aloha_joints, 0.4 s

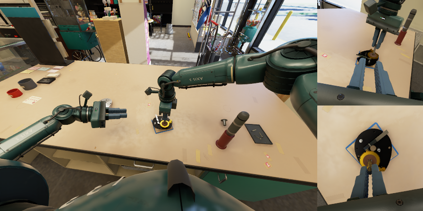R joints 103 2 -119 78 -71 65 -20, 476 28 79, 1 1 -100, 100 -3 1, 9. L joints -4 62 -8 113 -53 43 -72, 423 209 135, 40 -88 -26, -91 -42 0, 19. Torso joints 331. Base. Camera 111 11 503, 72 10 -69, 14 -99 0
[-0.068, 1.084, -0.145, 1.980, -0.929, 0.751, -1.264, 0.17, 1.792, 0.039, -2.078, 1.369, -1.236, 1.131, -0.341, 0.08, 0.331, 0.000, 0.000, 0.000]

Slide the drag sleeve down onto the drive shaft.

[-0.068, 1.084, -0.145, 1.981, -0.929, 0.751, -1.264, 0.17, 1.795, 0.040, -2.075, 1.370, -1.234, 1.134, -0.341, 0.15, 0.331, 0.000, 0.000, 0.000]
